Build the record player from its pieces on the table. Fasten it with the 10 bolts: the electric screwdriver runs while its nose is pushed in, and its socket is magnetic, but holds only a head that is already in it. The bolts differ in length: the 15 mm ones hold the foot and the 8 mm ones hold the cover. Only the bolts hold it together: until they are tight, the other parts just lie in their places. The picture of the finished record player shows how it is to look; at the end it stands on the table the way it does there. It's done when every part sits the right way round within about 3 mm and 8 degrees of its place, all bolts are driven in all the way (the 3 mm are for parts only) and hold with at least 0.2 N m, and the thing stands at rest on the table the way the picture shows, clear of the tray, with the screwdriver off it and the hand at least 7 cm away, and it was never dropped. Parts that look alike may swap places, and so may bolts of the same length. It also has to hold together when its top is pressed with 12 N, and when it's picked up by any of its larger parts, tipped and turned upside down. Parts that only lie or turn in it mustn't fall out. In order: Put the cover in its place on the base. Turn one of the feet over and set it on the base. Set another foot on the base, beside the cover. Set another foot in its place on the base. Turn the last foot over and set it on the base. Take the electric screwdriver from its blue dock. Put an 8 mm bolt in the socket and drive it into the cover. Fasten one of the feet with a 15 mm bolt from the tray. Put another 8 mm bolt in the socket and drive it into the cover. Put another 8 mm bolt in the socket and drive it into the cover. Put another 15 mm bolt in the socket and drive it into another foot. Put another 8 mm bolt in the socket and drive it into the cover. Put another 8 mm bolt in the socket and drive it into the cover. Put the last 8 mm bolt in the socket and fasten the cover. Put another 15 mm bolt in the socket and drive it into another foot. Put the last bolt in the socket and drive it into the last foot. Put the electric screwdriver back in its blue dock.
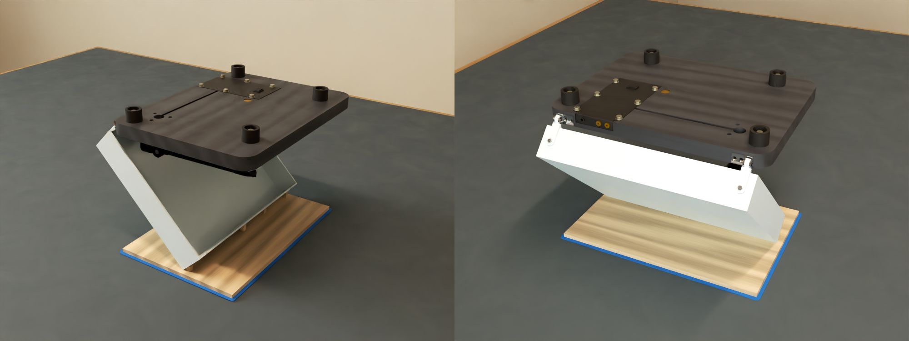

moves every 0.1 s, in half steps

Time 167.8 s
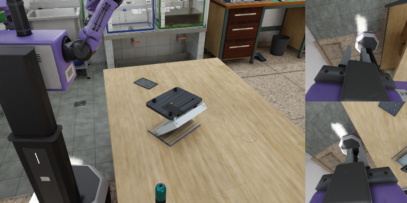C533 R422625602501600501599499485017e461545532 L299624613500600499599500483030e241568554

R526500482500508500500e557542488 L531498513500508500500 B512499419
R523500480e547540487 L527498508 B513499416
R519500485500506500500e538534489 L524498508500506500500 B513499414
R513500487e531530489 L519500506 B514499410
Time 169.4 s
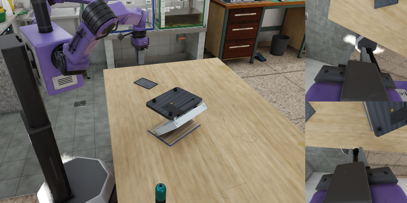C533 R485625525501600500545499411017e456550449 L423624632499600500544500410030e341566643

R498498533500492500500e476458553 L467500515500492500500 B507500453
R496498534500492500500e476458557 L465500516500492500500 B506500460
R499498537500490500500e481464557 L465500519500492500500 B505500467
R500498539502490499500e488472554 L463500520500490500500 B504500475
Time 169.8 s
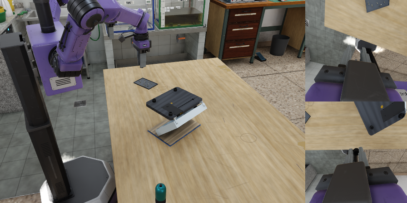C533 R487625517501600499538499408017e447544449 L433624629499600500537500407030e353568648

R501500540502490499500 L463500520500490500500 B503500484
R500500543502490499500e501484548 L461500521500490500500 B501500492
R499500542500490500500 L460500523500490500500
R497500538500490500500 L463498520500490500500
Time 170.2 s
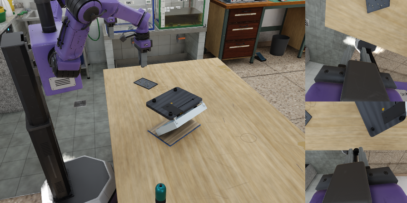C533 R488625520501600500540500409017e445541454 L432624630500600500539500408030e351572650

R497500531 L470500516
R500500522e499494523 L481500511
hold
hold
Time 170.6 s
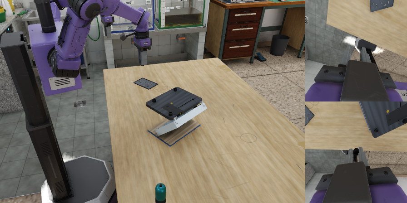C533 R488625524501600500543499410017e446540458 L428624633500600499542499409030e347575651

R500498500
hold
hold
hold
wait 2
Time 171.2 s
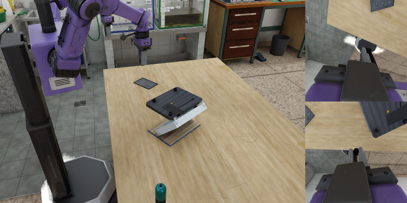C533 R488625524501600500543500410017e445540459 L427624633500600500542500409030e347575651

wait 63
R504502499500498500500 L503502501500500500530
R513506498500496500500 L509510499500498500500
R528512495500490500500 L523522499500496500500e525502505
R551522489500480500500 L543540495500492500500
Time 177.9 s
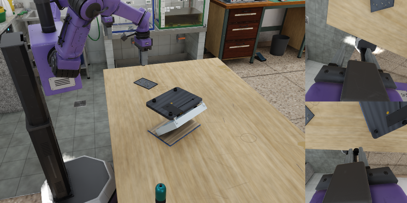C533 R489626524501600500545500411017e446541459 L428625633500600500542500409060e348575651

R575532483500470500500 L563558493500488500500
R600542476500462500500 L580574494500484500500
R616550472500456500500 L593586495500482500500
R626554468499452498500 L602594493501482497500
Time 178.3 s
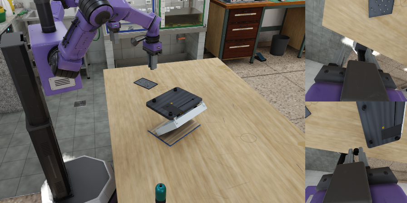C533 R502631521500600500560500420017e455546458 L439635632499600499549500413060e360572651

R628556468501452497500e579572499 L605598494501480497500
R628556468501450497500 L604598492501480497500
R627556469501450497500 L603596491501480497500
R626558468499450498500 L601594492501480497500e615530477
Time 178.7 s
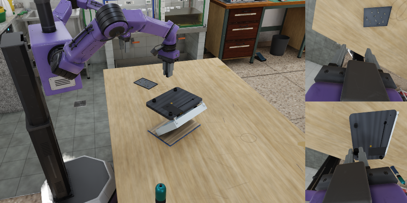C533 R521639517500600500578500438017e467557459 L454650631499600500558500418060e378571648

R627558469499450498500 L602594493501480497500
R628556471499452498500 L601598496501480497500
R626554472501452497500 L603600495501480497500
R622554473502454499500 L603600495501480497500
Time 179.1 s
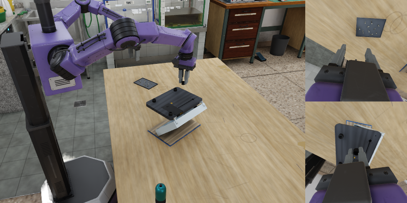C533 R541648512500600500592500460017e476570464 L469664630499600500566501425060e395578643

R610552473502458499500 L602596493501482497500e601574453
R588550476501466497500 L595588493501482497500
R562542482501476497500 L581576495501486497500
R537532490501484497500 L561560497501488497500
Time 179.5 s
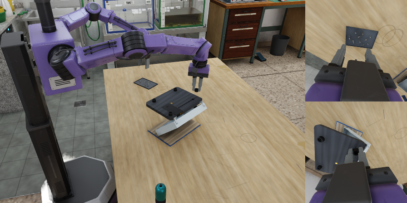C533 R556656508500600501598500478017e482583471 L484678628499600500573501431060e410589635

R518520495 L540540499
hold
R502504499 L510508500
L504502499
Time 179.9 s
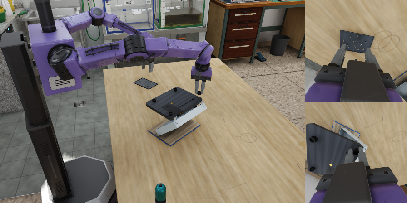C533 R558658508501600501598499482017e483586473 L489683628499600500575500433060e415594632

hold
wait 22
R500502500
R499504498
R497510499
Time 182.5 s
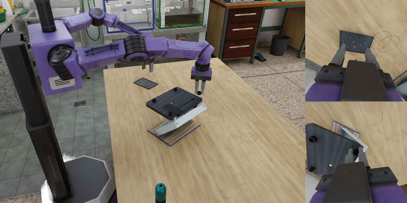C533 R558659508501600501598499482017e483586473 L489683628500600500575500433060e415594632

R496516498
R496520498
R493522497
R494518499
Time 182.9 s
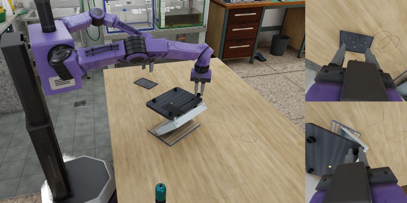C533 R558661507501600501598499482017e483587472 L489683628500600500575500433060e415594632

R497512499
hold
R499504498
hold
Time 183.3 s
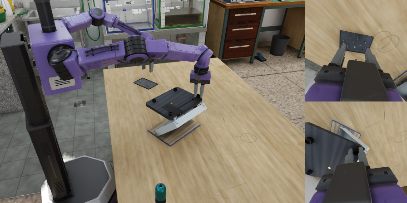C533 R557663507501600501598499482017e483587472 L489683628500600500575500433060e415594632

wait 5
R500500500
R500502500
R500504500
R501506502
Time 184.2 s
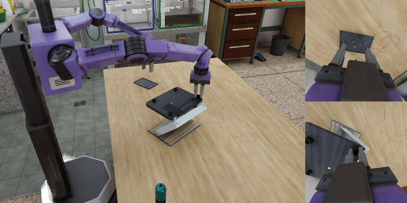C533 R557663507501600501598499482017e483587472 L489683628500600500575500433060e415594632

R500506500
R500506500
hold
R500504500
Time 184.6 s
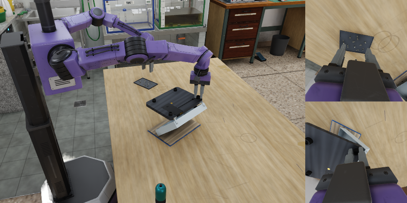C533 R557664507501600501598499482017e484588472 L489683628500600500575500433060e415594632

R500506500
hold
R500500500
hold
hold
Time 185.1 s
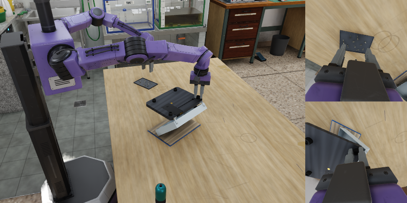C533 R557664507501600501598499482017e484588472 L489683628500600500575500433060e415594632

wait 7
R501500497
hold
hold
hold
R502500499
hold
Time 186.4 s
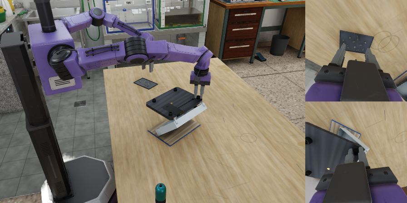C533 R557664507501600501598499482017e484588472 L489683628500600500575500433060e415594632

hold
hold
hold
R500500500500500500514
R500500500500500500513
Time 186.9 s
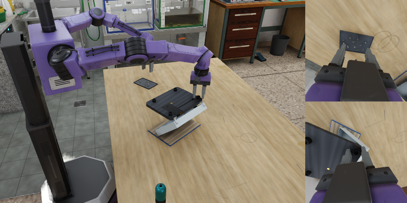C533 R558664507501600501598499482031e484588472 L489683628500600500575500433060e415594632

hold
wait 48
R500494500
R499486498
R495472493500502500500
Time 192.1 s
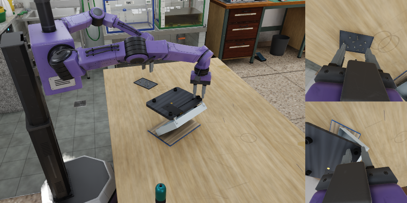C533 R558663507501600501598499482030e484588472 L489683628500600500575500433060e415594632

R491462480500506500528
R482458456500514500500
R472464430500524500500
R460474402500534500500
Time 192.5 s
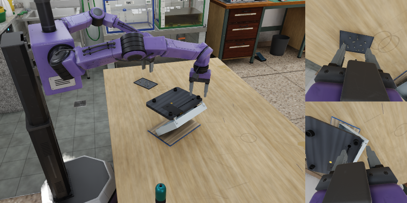C533 R555658500501600501597499475058e482582466 L489683628500600500575500433060e415594632

R453482382500540500500
R447488369498544501500
R448490364498546501500e448472385
R445492363499546503500
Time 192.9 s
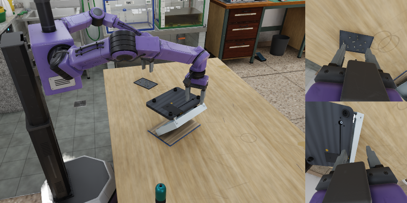C533 R548655481502600500588498453058e475575450 L489683628500600500575500433060e415594632

R444492364501546502500
R443492362501546502500
R444492361499546503500
R444492361499546503500
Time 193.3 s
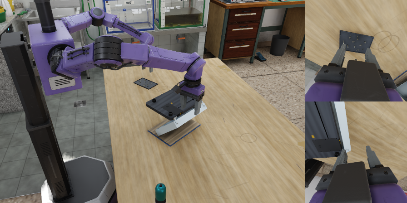C533 R539654460502600501575499434058e465573433 L489683628500600500575500433060e415594632

R444492361498546501500e425516411
R444496361498546501500e425506425
R442500365499546503500e437452475
R443500362499546503500e455406526
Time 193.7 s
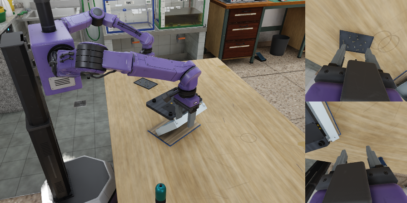C533 R531654440501600501557500418058e454574421 L489683628500600500575500433060e415594632

R442498358498548501500e468388556
R444490354497550499500e475406556
R444488354497550499500e482436544
R444490357497548499500e486460529
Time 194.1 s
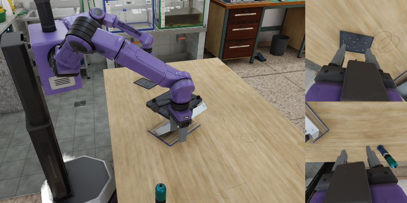C533 R522653419501600500535500406058e449559428 L489683628500600500575500433060e415594632

R444492361498546501500e493474522
R444492364498546501500e502482521
R443490367498546501500e512490521
R444490364498546501500e522500519
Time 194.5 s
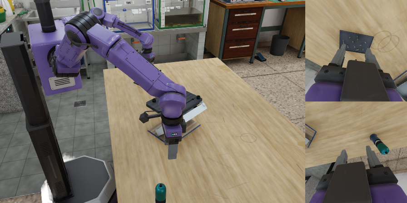C533 R513652398500600500511500401058e448556431 L489683628500600500575500433060e415594632

R446490365500546500500e528512512
R450494370500542500500e532522505
R454496383499538498500e529530497
R465496410497530499500
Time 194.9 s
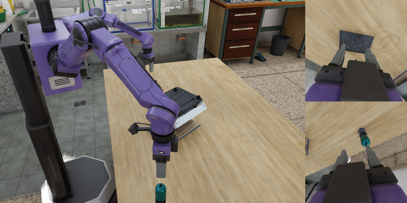C533 R505651379500600500488500401058e453558432 L489683628500600500575500433060e415594632

R476494436497522499500e517522496
hold
R492498484
hold
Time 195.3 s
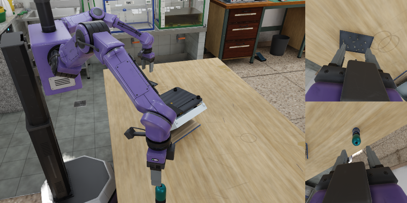C533 R503651373500600499481499402058e455561432 L489683628500600500575500433060e415594632

R499500498
hold
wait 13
R500508500 L500500500497504499500
R502518499e510510500 L501500497494512499494
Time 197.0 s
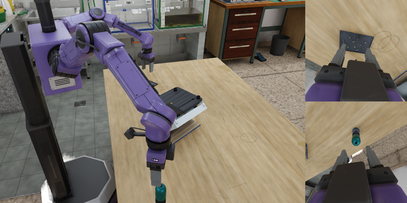C533 R503651372500600499481499402058e455561432 L489683628500600500574500433060e415594632

R505536497 L503502493492528498500
R507554495 L505504489488544496494
R508572494 L508506487485560496500
R507584495 L510508486484572494494
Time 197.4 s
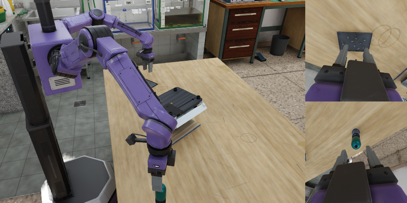C533 R504658372500600499481499402058e457565430 L490684627501600494561495421048e414596633

R505586497 L509510484484582491500
R500586500 L509512484486586490494e497540507
R501580502 L508512483487588487500
R500570500 L509512484488588486494
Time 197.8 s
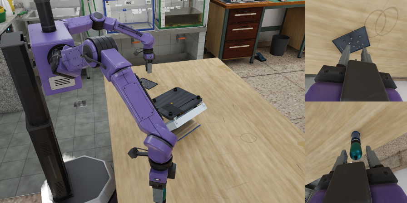C533 R504671372500600499481499402058e460572427 L492685625500599486521486403036e414602633

R501556502 L509512484490588485500
R500544500 L509512484490588482494
R500530500 L508512483490588482500
R501518502 L509512484492588481494e502532496
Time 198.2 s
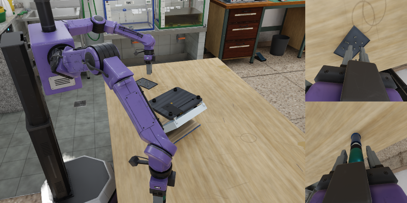C533 R505679372500600499481499402058e461576426 L493687623501598480475481405024e414606633

R500510500 L509512484493588478500
L509512484493588478494
R500500500 L509510484493588478500
L507510486494588477496
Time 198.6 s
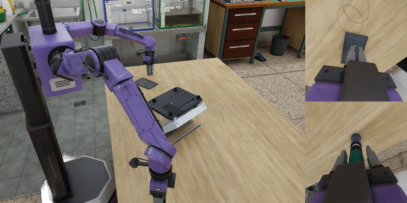C533 R505680372500600499481499402058e461578426 L495689621501597476433482428012e415611632

L509510484493588476500
L510512486493586476500
L510512486493582476500
L508510487494574477500e504526485
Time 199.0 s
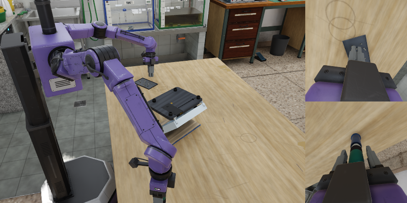C533 R505680372500600499481499402058e461578426 L497691619500596472407490466005e416614630

L508508490496560481500
L504506492497544485500
L502506496499526491500
hold
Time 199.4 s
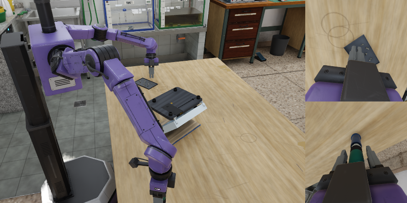C533 R505680372500600499481499402058e461577426 L499692617501595469400498493005e417617628

hold
L500500500499502498500
hold
hold
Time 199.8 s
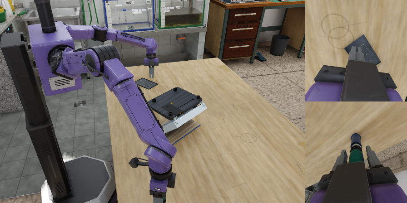C533 R505680372500600499481499402058e461577426 L499692617501595469400499495005e417617628

L500500500500500500500
hold
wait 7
R500500500500500500460
R500500500500500500460
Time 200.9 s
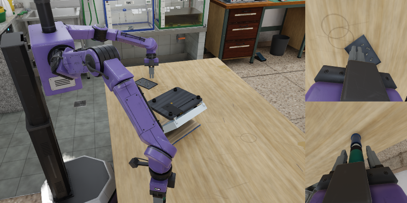C533 R505680372500600499481499402051e461577426 L499692617501595469400499495005e417617628

R500500500500500500460
R500500500500500500490
R500500500500500500490
R500500500500500500490
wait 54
R500498500
R500492500 L500504500
R500482500 L500512500
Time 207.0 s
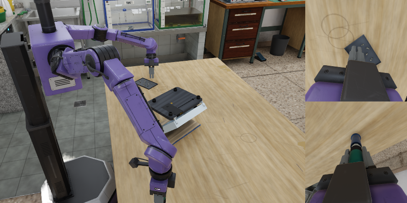C533 R505680372500600499481499402036e461577426 L499692617501595469400499495005e417617628

R500466500 L498526501500502500500
R498450501 L498538501500504500500
R499434503 L497546502
R499426503 L498546501
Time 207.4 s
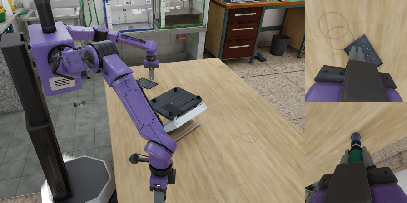C533 R505674372500600499481499402036e460574427 L499697617500595469400499497005e418620626

R501422502 L497540499502502499500
R500422500 L500530500
R500422500 L500520500
R498424501 L499514503
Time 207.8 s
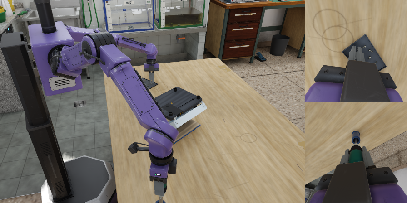C533 R505663372500600499481499402036e458568429 L499702617500595470400500498005e419623623

R498428501
R498438501
R498454501 L500500500
R498468501
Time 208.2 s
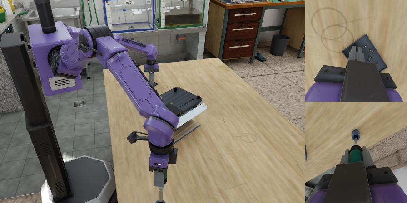C533 R505653372500600499481499402036e456564431 L499703617500595470400500498005e419623623

hold
R498490501
hold
hold
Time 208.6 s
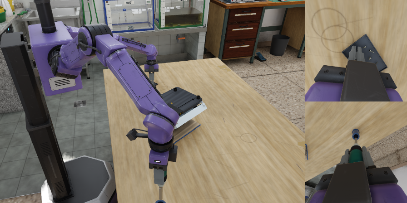C533 R505651372500600499481499402036e456563432 L499703617500595470400500498005e419623623

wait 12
L498502501498498501500
L500504500498494501500
L501508502498492501500
L501510502
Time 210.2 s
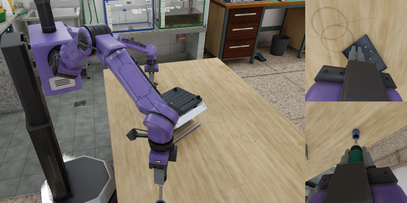C533 R505651372500600499481499402036e456563432 L499704617501595469400499495005e419623622

L500510500500496500500
L498508501
L498506501
L498506501
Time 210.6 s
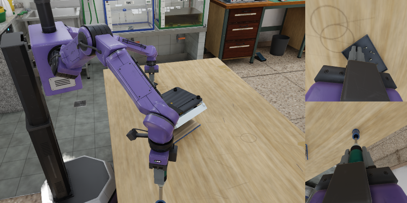C533 R505651372500600499481499402036e456563432 L499705617501595469400499494005e419624622

L498506501
L500506500
L500506500
L500506500
